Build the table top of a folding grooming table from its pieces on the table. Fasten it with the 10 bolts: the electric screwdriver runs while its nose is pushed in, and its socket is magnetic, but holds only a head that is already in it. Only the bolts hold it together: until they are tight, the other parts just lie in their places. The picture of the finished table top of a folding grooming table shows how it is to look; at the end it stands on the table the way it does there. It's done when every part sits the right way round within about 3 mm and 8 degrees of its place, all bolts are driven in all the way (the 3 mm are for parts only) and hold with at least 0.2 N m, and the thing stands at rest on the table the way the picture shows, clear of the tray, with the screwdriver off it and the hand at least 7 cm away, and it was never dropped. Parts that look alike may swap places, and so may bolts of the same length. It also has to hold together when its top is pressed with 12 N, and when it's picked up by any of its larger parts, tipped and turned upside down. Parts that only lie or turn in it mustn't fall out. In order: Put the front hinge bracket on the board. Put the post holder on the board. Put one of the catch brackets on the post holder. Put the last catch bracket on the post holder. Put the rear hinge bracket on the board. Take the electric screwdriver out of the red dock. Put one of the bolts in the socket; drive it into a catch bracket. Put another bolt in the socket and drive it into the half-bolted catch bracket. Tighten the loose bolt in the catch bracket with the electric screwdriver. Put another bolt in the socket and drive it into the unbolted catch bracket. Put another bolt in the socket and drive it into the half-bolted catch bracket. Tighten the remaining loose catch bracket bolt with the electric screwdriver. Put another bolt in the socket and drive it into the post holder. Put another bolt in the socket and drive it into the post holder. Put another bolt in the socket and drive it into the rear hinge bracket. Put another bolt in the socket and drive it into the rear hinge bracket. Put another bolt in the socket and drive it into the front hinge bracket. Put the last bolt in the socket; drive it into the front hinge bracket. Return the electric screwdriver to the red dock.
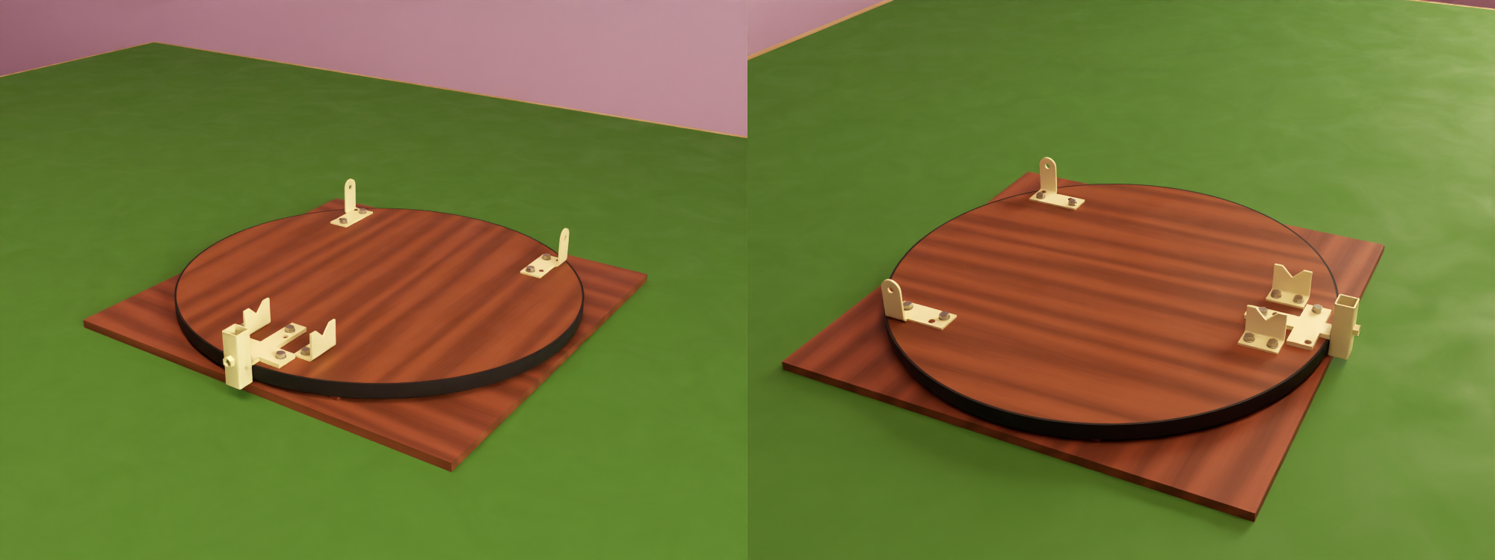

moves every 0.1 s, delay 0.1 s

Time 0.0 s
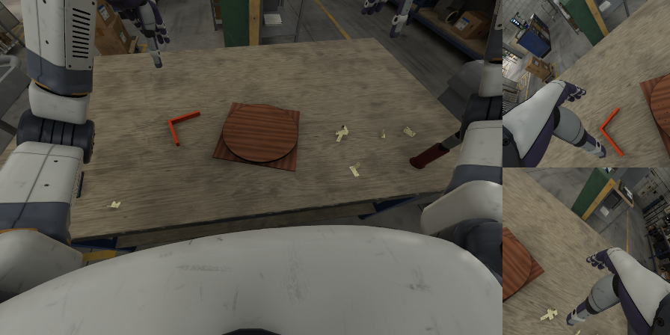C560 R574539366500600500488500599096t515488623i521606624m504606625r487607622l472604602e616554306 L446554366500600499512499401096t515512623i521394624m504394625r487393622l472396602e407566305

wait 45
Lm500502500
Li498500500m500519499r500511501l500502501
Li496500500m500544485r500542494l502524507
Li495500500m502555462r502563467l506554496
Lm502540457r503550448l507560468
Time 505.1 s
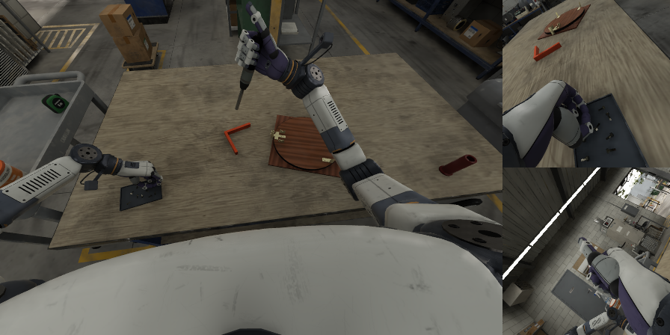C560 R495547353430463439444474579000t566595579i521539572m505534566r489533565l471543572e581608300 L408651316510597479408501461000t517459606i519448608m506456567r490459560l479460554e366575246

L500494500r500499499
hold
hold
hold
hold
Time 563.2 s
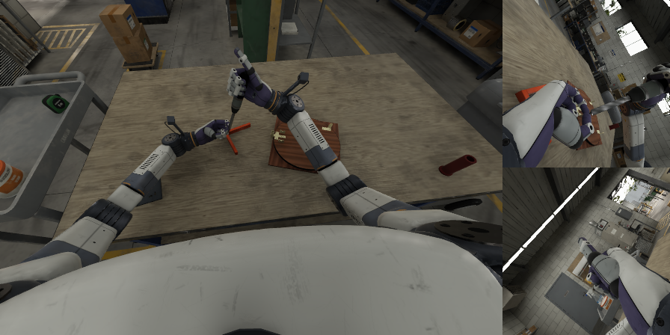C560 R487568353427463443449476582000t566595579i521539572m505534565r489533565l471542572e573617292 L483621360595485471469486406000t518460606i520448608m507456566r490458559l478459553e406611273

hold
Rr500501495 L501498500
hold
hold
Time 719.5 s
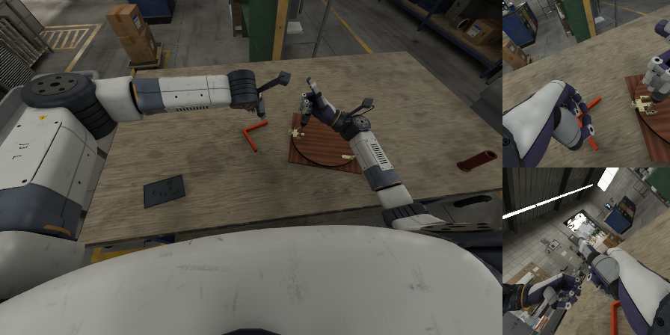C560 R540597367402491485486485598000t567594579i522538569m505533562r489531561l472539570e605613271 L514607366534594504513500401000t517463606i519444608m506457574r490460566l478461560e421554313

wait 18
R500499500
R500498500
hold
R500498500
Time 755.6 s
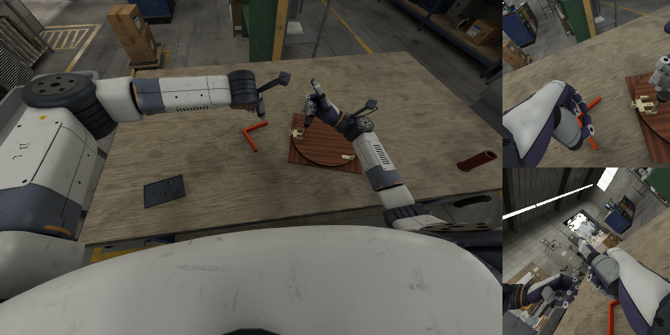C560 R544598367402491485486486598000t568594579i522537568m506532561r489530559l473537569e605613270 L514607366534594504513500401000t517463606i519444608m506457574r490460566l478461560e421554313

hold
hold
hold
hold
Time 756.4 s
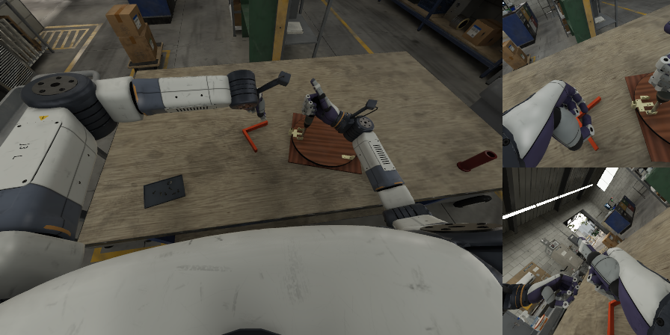C560 R544598367402491485486486598000t568594579i522537568m506532561r489530559l473537569e605613270 L514607366534594504513500401000t517463606i519444608m506457574r490460566l478461560e421554313

hold
hold
hold
hold
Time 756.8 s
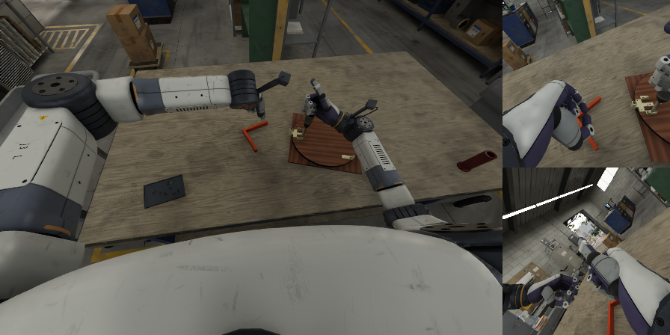C560 R544598367402491485486486598000t568594579i522537568m506532561r489530559l473537569e605613270 L514607366534594504513500401000t517463606i519444608m506457574r490460566l478461560e421554313

hold
hold
hold
hold
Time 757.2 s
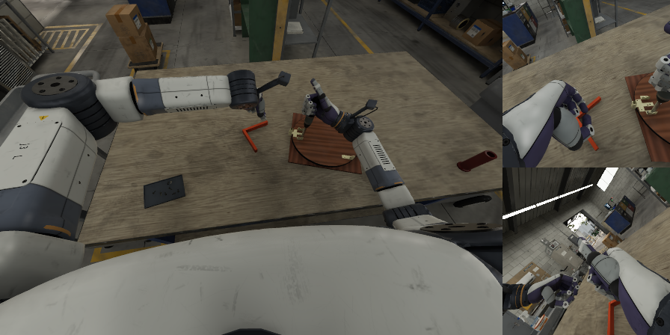C560 R544598367402491485486486598000t568594579i522537568m506532561r489530559l473537569e605613270 L514607366534594504513500401000t517463606i519444608m506457574r490460566l478461560e421554313

hold
hold
hold
hold
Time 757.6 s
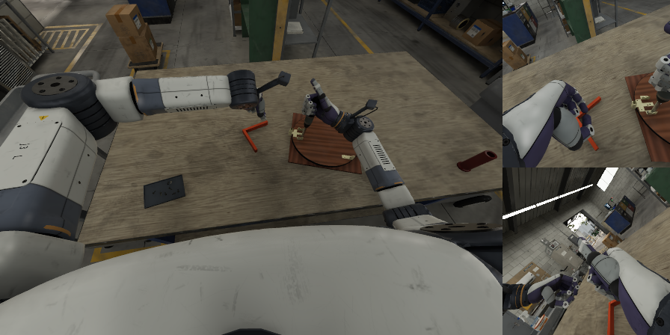C560 R544598367402491485486486598000t568594579i522537568m506532561r489530559l473537569e605613270 L514607366534594504513500401000t517463606i519444608m506457574r490460566l478461560e421554313

hold
hold
hold
hold
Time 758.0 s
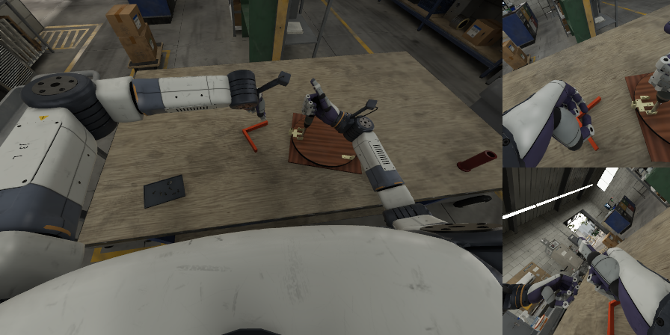C560 R544598367402491485486486598000t568594579i522537568m506532561r489530558l473537569e605613270 L514607366534594504513500401000t517463606i519444608m506457574r490460566l478461560e421554313

hold
hold
hold
hold
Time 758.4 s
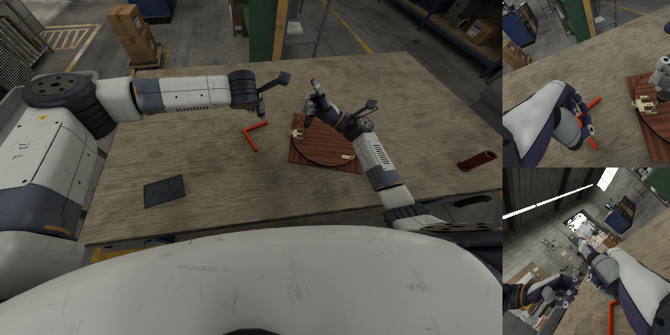C560 R544598367402491485486486598000t568594579i522537568m506532561r489530558l473537569e605613270 L514607366534594504513500401000t517463606i519444608m506457574r490460566l478461560e421554313

hold
hold
hold
hold
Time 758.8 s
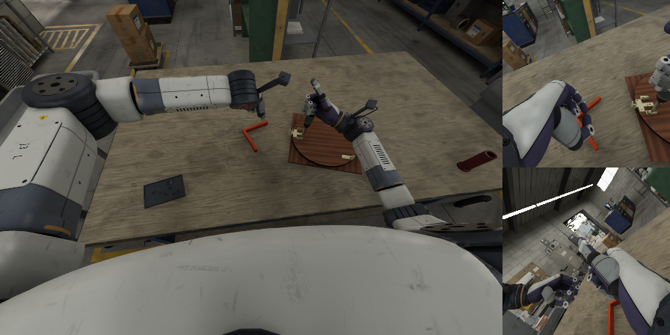C560 R544598367402491485486486598000t568594579i522537568m506532561r489530558l473537569e605613270 L514607366534594504513500401000t517463606i519444608m506457574r490460566l478461560e421554313

hold
hold
hold
hold
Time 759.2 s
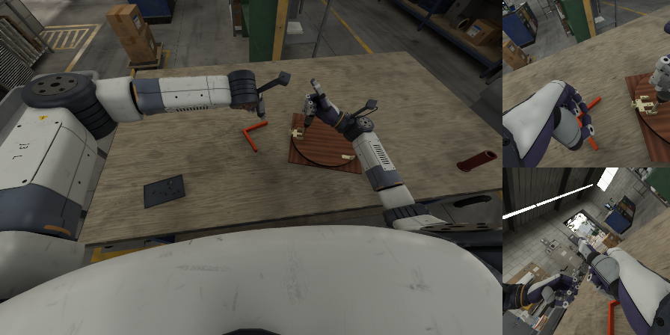C560 R544598367402491485486486598000t568594579i522537568m506532561r489530558l473537569e605613270 L514607366534594504513500401000t517463606i519444608m506457574r490460566l478461560e421554313

hold
hold
hold
hold
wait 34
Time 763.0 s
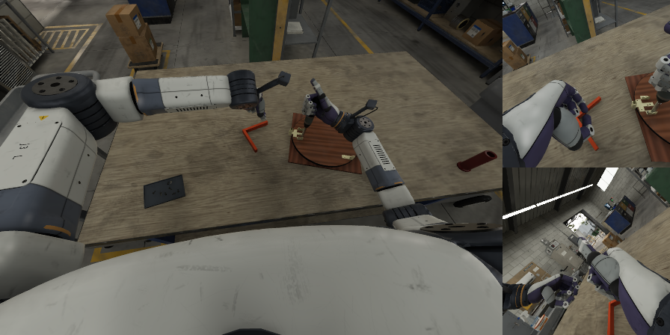C560 R544598367402491485486486598000t568594579i522537568m506532561r489530558l473537569e605613270 L514607366534594504513500401000t517463606i519444608m506457574r490460566l478461560e421554313

hold
hold
hold
hold
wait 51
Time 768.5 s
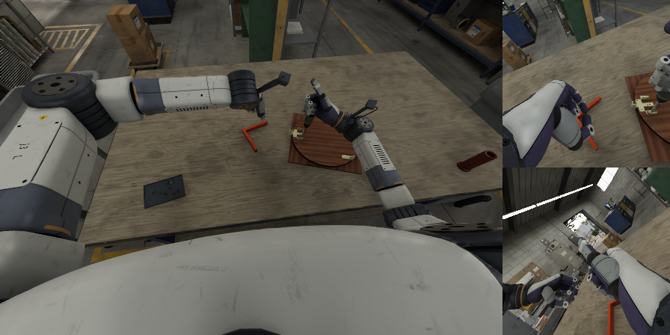C560 R544598367402491485486486598000t568594579i522537568m506532561r489530558l473537569e605613270 L514607366534594504513500401000t517463606i519444608m506457574r490460566l478461560e421554313

hold
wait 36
R501500500
R501498500
R501496500
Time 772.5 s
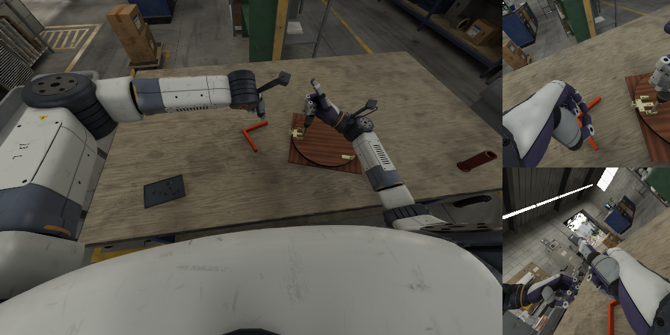C560 R544598367402491485486486598000t568594579i522537568m506532561r489530558l473537569e605613270 L514607366534594504513500401000t517463606i519444608m506457574r490460566l478461560e421554313

R501492500
R501482500
R500471499e513488504
R499463499
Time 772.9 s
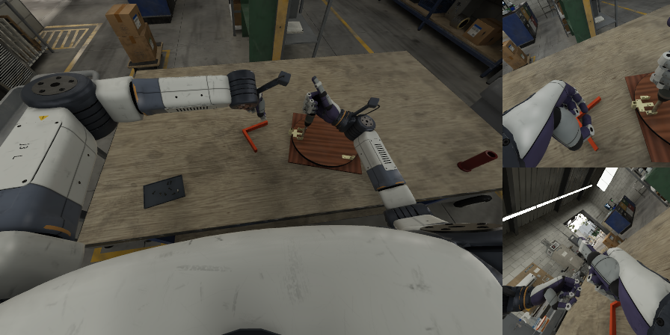C560 R544596367402490485486486598000t568594579i522537568m506532561r489530558l473537569e606612270 L513607366534594504513499401000t517463606i519444608m506457574r490460566l478461560e421554312

R500459499
R500459500
R500465500e514484507
R500471500
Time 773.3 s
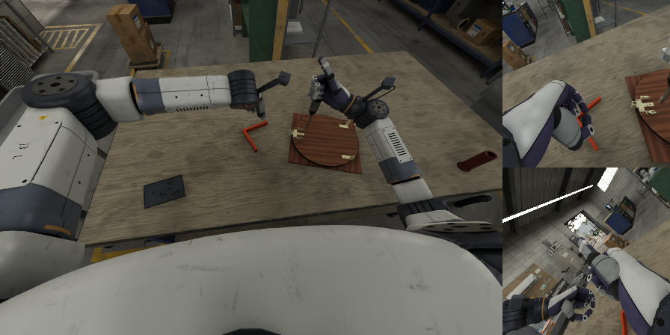C560 R544579367402490485486486598000t568594579i522537568m506532561r489530558l473537569e612607272 L513607366534594504513499401000t517463606i519444608m506457574r490460566l478461560e421554313

R500477501
R500487501
hold
R500499500
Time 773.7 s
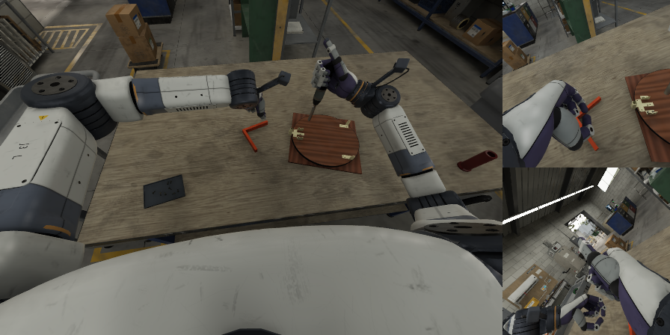C560 R544570368402490485486486598000t568594579i522537568m506532561r489530558l473537569e615602275 L513607366534594504513500401000t517463606i519444608m506457574r490460566l478461560e421554313

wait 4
L499501499500501500500
L497502499499501500500
L492504497498502501500
L486506495496504502500e488505496
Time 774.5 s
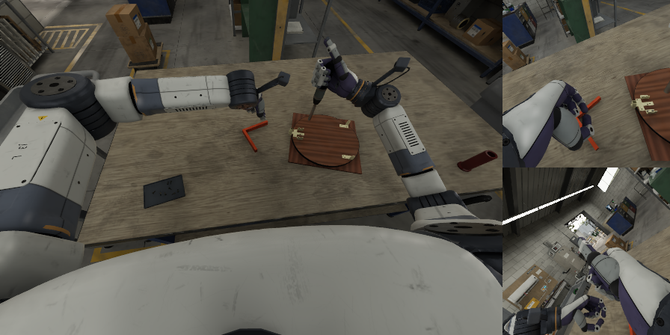C560 R544570368402490485486486598000t568594579i522537568m506532561r489530558l473537569e615602275 L513607365534594503512499401000t517463606i519444608m506457574r490460566l478461560e420554313

Re501499500 L480509493495506504500e483509493
L476511491494508504500
L471512488493510504500e475511488
L467515484492512504500e472516485
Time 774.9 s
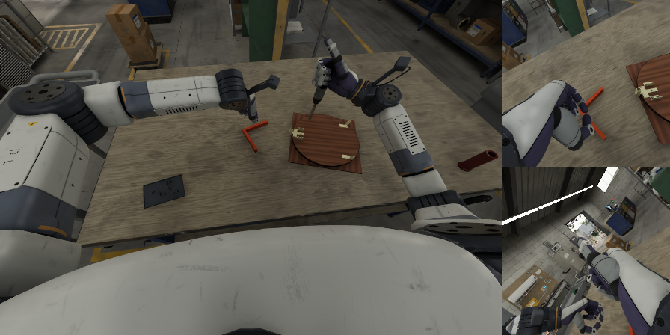C560 R544569368402490485486486598000t568594579i522537568m506532561r489530558l473537569e615602275 L506611363529595495504493400000t517463606i519444608m506457574r490460566l478461560e414556310

L463514482491514504500e469516482
L460513480491515503500e467514479
L458513477492517502500e465514475
L456512474493519501500e464514471
